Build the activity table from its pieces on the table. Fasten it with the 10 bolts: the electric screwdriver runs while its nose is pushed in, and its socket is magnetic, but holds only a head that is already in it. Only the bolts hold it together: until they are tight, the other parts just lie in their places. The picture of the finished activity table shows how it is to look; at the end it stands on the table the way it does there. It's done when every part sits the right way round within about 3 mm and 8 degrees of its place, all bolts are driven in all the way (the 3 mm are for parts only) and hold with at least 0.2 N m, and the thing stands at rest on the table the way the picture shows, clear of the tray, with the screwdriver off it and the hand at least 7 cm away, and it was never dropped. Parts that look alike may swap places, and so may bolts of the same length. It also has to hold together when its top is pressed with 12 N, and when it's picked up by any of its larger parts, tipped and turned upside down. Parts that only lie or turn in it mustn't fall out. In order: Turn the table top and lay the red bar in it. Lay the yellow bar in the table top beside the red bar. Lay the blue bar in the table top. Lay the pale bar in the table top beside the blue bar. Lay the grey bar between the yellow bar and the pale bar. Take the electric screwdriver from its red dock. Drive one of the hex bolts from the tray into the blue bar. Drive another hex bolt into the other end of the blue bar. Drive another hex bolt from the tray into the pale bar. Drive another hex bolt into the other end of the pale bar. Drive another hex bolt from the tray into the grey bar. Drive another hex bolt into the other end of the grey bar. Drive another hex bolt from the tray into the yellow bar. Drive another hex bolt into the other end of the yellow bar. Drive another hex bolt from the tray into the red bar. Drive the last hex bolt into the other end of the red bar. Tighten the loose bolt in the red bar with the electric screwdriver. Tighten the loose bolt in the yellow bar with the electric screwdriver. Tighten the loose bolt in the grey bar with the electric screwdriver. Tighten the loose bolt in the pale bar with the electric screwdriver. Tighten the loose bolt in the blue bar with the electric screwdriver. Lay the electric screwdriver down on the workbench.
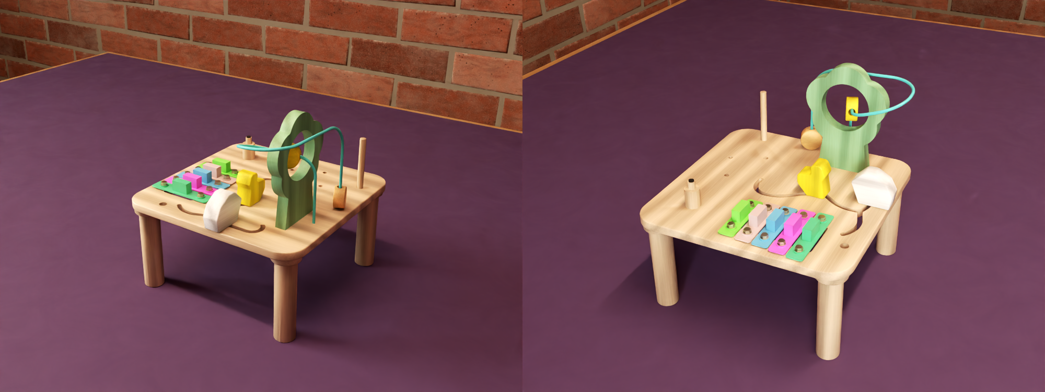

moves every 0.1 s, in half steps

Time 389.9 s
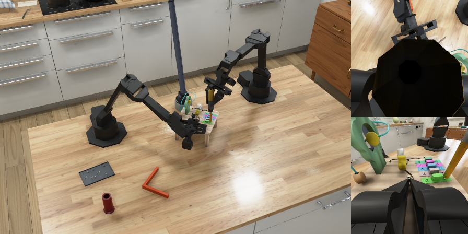C539 R523802617532539586593501464002 L538773611466589471435501576027

L502498512
L503502514
L503508514
L503512514
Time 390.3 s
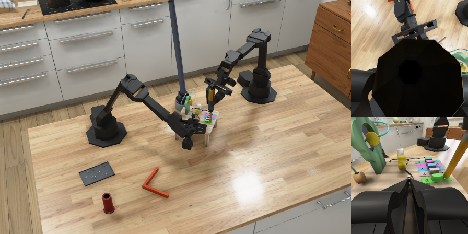C539 R523802617532539586593501464002 L539773612465588468435502576027

L503512514
hold
hold
L500510510504502497500
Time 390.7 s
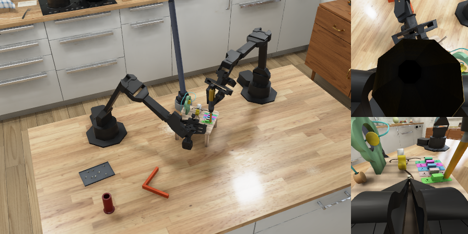C539 R523802617532539586593501464002 L539774612464588467435502576027

L497502507
L492492500
L489484494
L486482493
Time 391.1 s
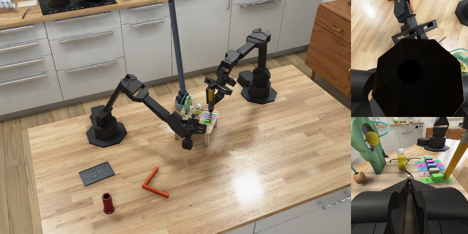C539 R523802617532539586593501464002 L538773612466589469435501576027

L487480495
hold
hold
L491482498
hold
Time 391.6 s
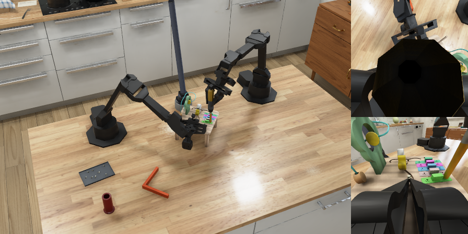C539 R523802617533539586593501464002 L538773611467590471435501576027

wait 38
L494482501
R498504498 L499480504
R498506500 L501476504
L498470498
R498504500 L494460491
L491452488
L493444485
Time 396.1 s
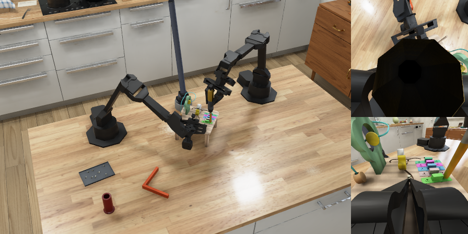C539 R523802617533539586593501464002 L538773611468590472436501577027

L496442489
L496452493
L493462495
R500494500 L489466496
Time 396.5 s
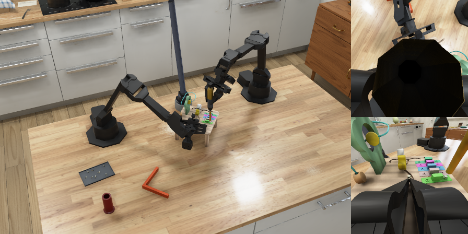C539 R523802617533539586593501464002 L537769610467590472436501577027

R502474502
R504464501500498500500
R505466497505498497500
R507468494512498491500 L492470500
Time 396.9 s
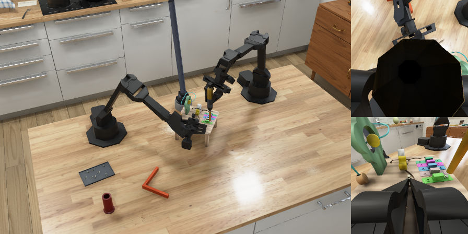C539 R523801617531539587594504465002 L537769610468590472436501577027

R509472492518500488500
R508478488522502487500
R508478488522502487500
R506478491520502488500
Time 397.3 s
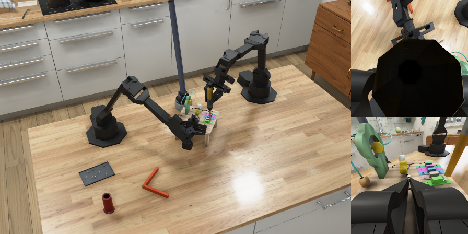C539 R523800617532529590594504466002 L537769610468590472436501577027

R503484493
R501486496
hold
hold
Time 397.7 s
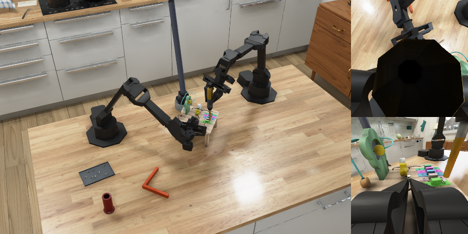C539 R523799617533523592594503466002 L537769610468590472436501577027

hold
hold
hold
hold
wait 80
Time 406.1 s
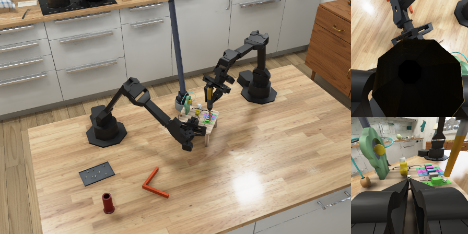C539 R523799617533523592594504466002 L537769610468590472436501577027

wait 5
L494466499
L494454499493496506500
L491440498491490506500
L487432499491488506500
L482432502491486506500
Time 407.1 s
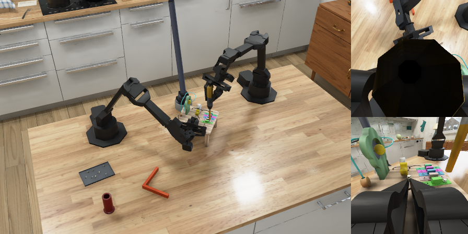C539 R523799617533523592594504466002 L537766610469590470432501574027

L476444503491486504500
L470454504491486504500
L464462505491488504500
L460466506491488504500
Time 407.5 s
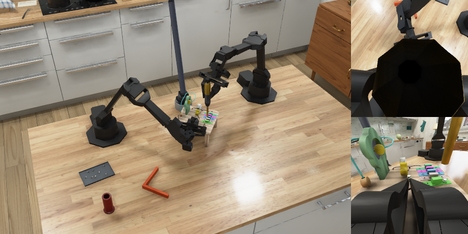C539 R523800617533523592594504466002 L533763610472590466427503568027

L458466507491486506500
L457468507491486506500
L453468508491486506500
L453468508489486504500
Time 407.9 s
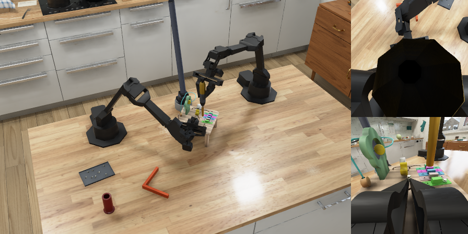C539 R523800617533523592594504466002 L527763611475589463421503562027

L455468508489486504500
L459466509491488504500
L469466507491488506500
L480466504491486506500
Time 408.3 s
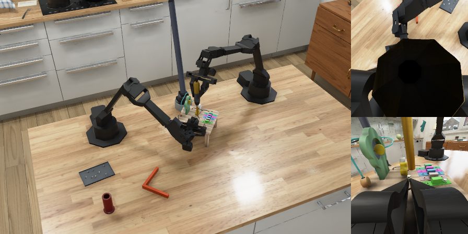C539 R523800617533523592594504466002 L521763613478589459417505556027

L493466504
L501466504
L503466505
hold
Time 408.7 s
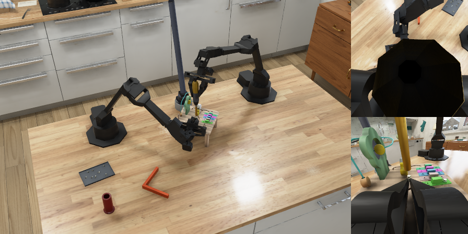C539 R523800617533523592594504466002 L520763613480588457415506552027

hold
L501460506
L501458506
hold
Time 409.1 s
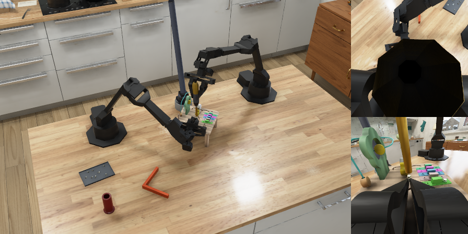C539 R523800617533523592594504466002 L521764613481589458415506552027

hold
hold
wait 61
L502456508
L502456510
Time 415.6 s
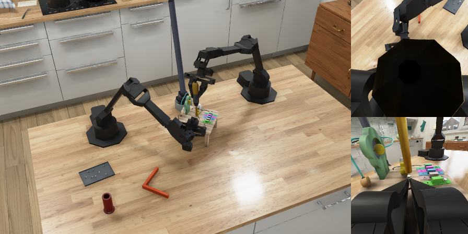C539 R523800617533523592594504466002 L521765613481589458415506552027

L502458510
L502454510
L502452510
hold
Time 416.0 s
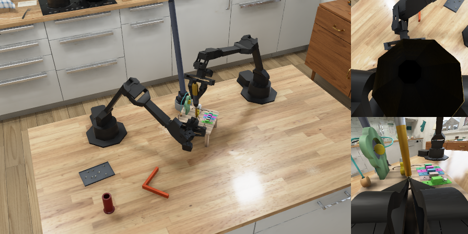C539 R523800617533523592594504466002 L520766614482589458415507552027

L504450507
L504452507
L506456509
L506458509
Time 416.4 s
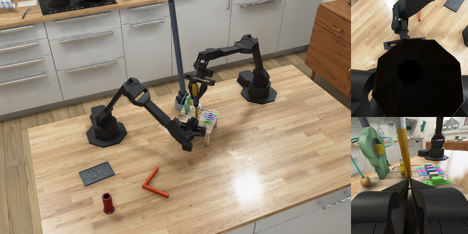C539 R523800617533523592594504466002 L521767614481589458415506552027

L504460511
L504462509
hold
L502464508493498508500
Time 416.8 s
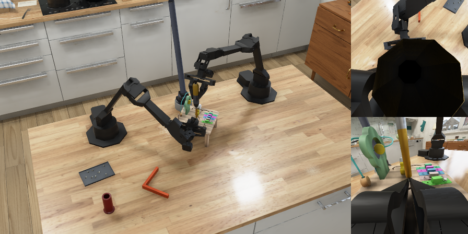C539 R523800617533523592594504466002 L521767614480588457414506551027

L504466507493490506500
L505470505493482506500
L501476504493476506500
L498480500495476505500
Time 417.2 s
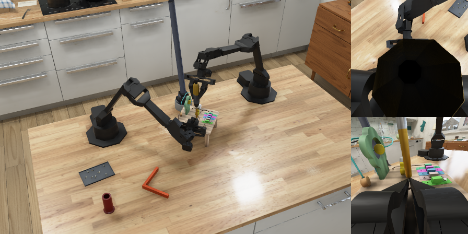C539 R523800617533523592594504465002 L521767614484587454410506542027

L494476499
L491470498495492503500
hold
hold
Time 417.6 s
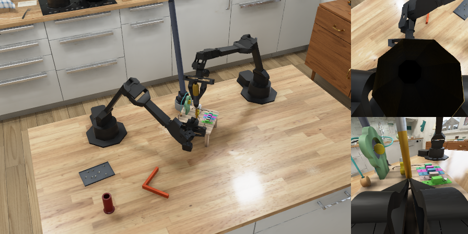C539 R523800617533523592594504466002 L521767614488588454408507538027

hold
hold
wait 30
R504482497501500494514
R504482497501500494508
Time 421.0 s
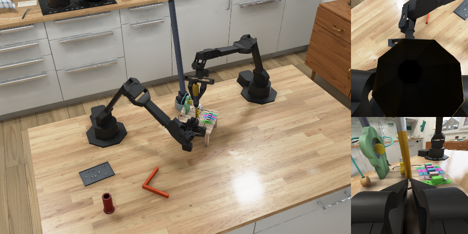C539 R523800617533523592594504466009 L521767614488588454408507537027

hold
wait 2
R505476493499502494500 L494466499
R504466489496502493500 L494462499
R500462482 L494458501
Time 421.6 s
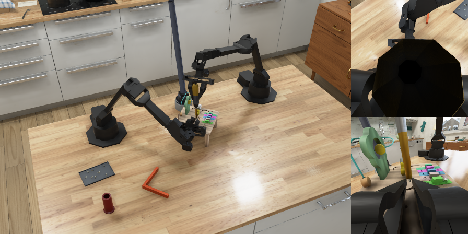C539 R523800617533522592594504466009 L521767614488588454407507537027

R493460475495502495500 L494456501
R481460467493504497500 L498454498495508507500
R467460462490508500500 L500454492497520507500
R448468458485514505500 L510448490499528506500
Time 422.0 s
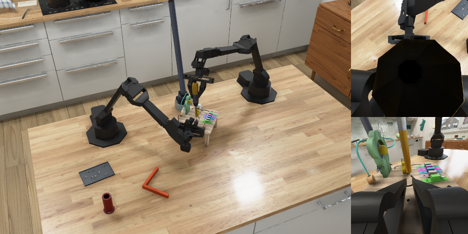C539 R520798613533525591593505465009 L520765615486588455409507541027

R431474453478518511500 L522442487500530508500
R414480449473522516500 L532442489498530511500
R400486443470526521500 L534444495499530513500
R389490440466528523500 L535448499497532513500
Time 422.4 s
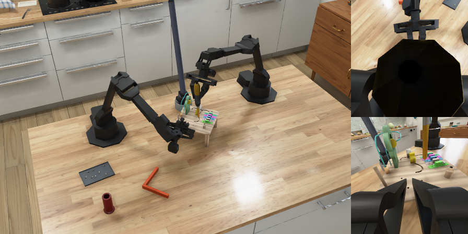C539 R508798606539538584589509455009 L523765613479590462418505557027

R382494437467530525500 L535458499498532511500
R378496434465530526500 L531464500498532511500
R378498434467530525500 L524468499498532511500
R375500432467530527500 L518464500496524511500
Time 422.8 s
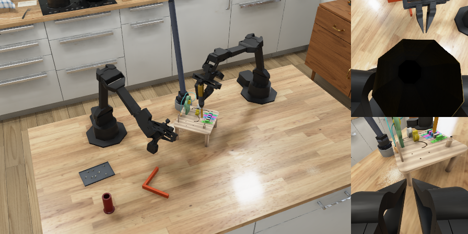C539 R490799596543558569579513439009 L527767612472591470430502571027

R375502432467530527500 L513462501494514511500
R373506433467530529500 L509458504
R373510433467528529500 L507454505
R375514432469528529500 L507452505
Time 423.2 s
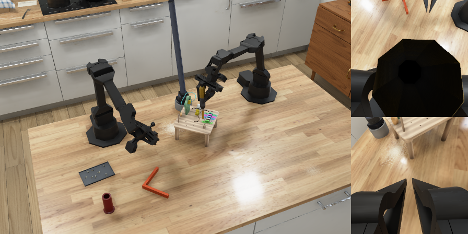C539 R470802586542575551566514426009 L528769612469591473434500575027

R377516432469528529500
R378518434471528529500 L507450503
R378520436471528529500
R376522436472526530500
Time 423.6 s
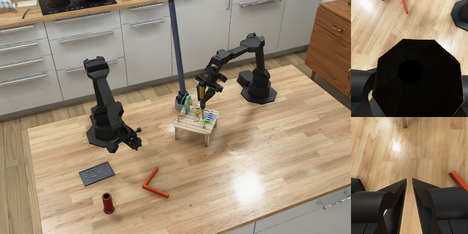C539 R451806576535588534552512415009 L528769612469591473434500575027

R374522437472526530500
R374526437474526530500
R374528437476526530500
R374530437478524531500
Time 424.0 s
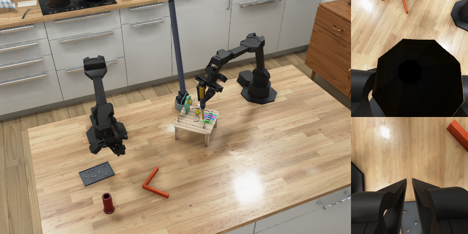C539 R432811566523596518538508408009 L528769612469591473434500575027

R377530438478522531500
R385528438480520529500
R393522441479518525500
R410524452482516522500
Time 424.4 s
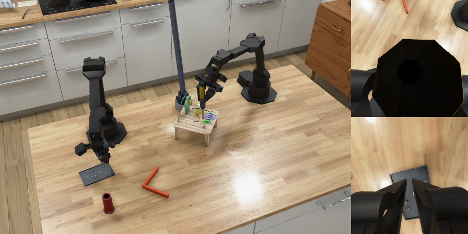C539 R413816556509599505527503404009 L528769612469591473434500575027

R429528466487512517500
R451530480492508512500
R467530491
R478526494
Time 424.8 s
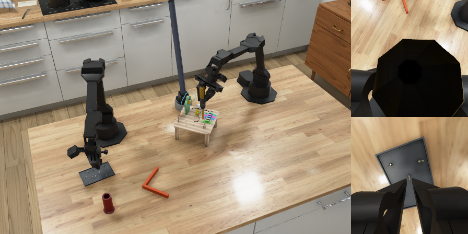C539 R404820552501600500522500402009 L528769612469591473434500575027

R485522497498500502500
R491516496
R493510497
hold
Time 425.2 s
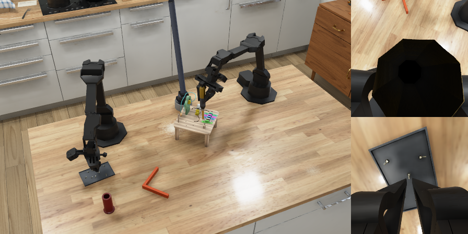C539 R403823552501600500522500402009 L528769612469591473434500575027

hold
hold
hold
hold
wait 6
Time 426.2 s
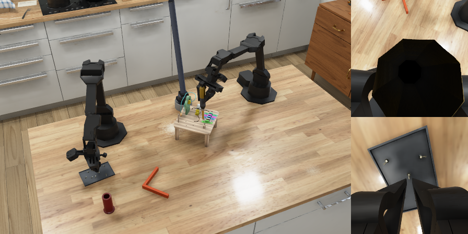C539 R403824552500600500522500402009 L528769612469591473434500575027

hold
hold
hold
hold
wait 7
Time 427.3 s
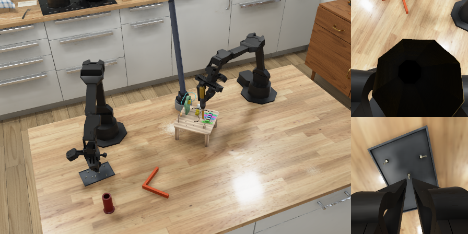C539 R403824552500600500522500402009 L528769612469591473434500575027

hold
hold
hold
hold
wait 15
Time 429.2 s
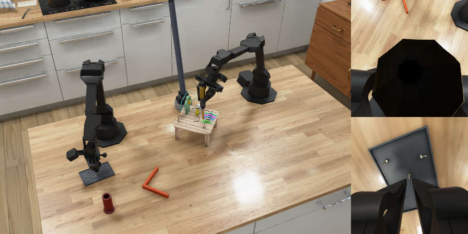C539 R403824552500600500522500402009 L528769612469591473434500575027

hold
hold
hold
hold
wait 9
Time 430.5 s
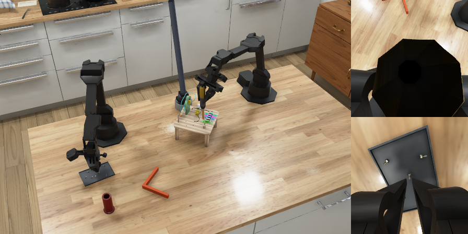C539 R403824552500600500522500402009 L528769612469591473434500575027

hold
hold
hold
L504450501
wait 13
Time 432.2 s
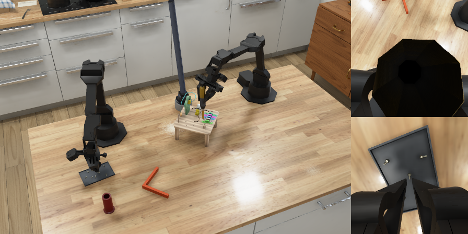C539 R403824552500600500522500402009 L528769612469591473434500575027

hold
hold
hold
hold
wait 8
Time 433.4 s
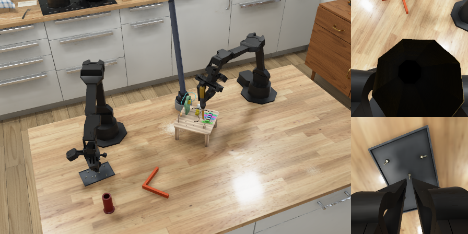C539 R403824552500600500522500402009 L528769612469591473434500575027

hold
hold
hold
hold
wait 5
